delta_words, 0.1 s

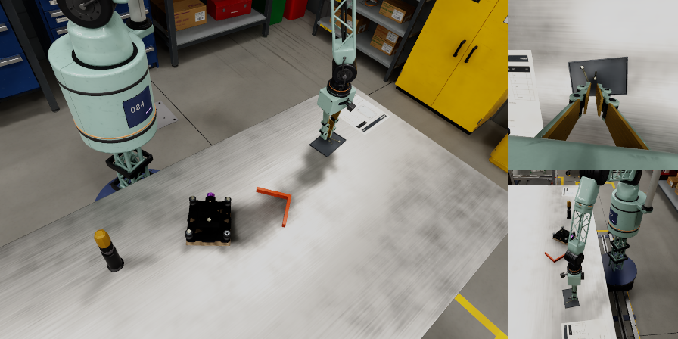R 408 977 1052, 8 99 6, -82 10 -56, 15. Base. Camera 1011, 7 76 64, 100 -9 0

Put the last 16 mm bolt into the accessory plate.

R right 1 down 3 near 1 tipaway 0 B500500500
